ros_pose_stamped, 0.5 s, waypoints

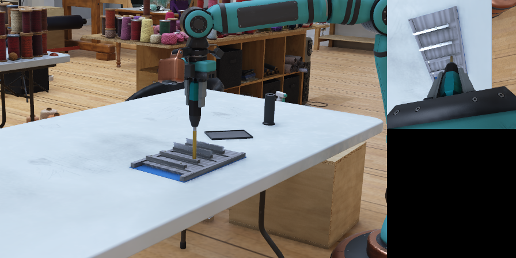R 580 478 195, -1 -1 -100, -100 5 1, 34. Base. Camera -409 1958 572, 54 -80 -25, -83 -56 2
pose: {position: {x: 0.5799, y: 0.4784, z: 0.1946}, orientation: {x: 0.691, y: -0.723, z: -0.001, w: 0.007}}
gripper: {position: 0.0335}
base: {forward: 0.0000, left: 0.0000, turn_left: 0.000}

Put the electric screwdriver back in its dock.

pose: {position: {x: 0.5800, y: 0.4786, z: 0.1961}, orientation: {x: 0.700, y: -0.714, z: -0.001, w: 0.004}}
gripper: {position: 0.0235}
base: {forward: 0.0001, left: -0.0001, turn_left: 0.000}
